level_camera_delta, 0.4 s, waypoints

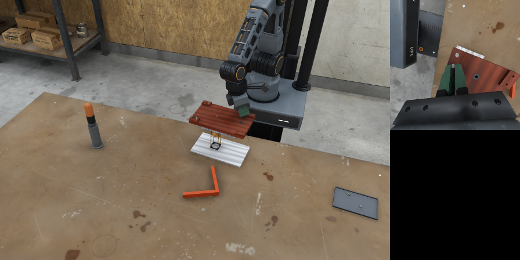R 189 789 1037, 30 96 2, 9 -1 -100, 6. Base. Camera 979, 0 65 76, 100 0 0

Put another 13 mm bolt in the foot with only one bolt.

R500501500500500500515 B500500500
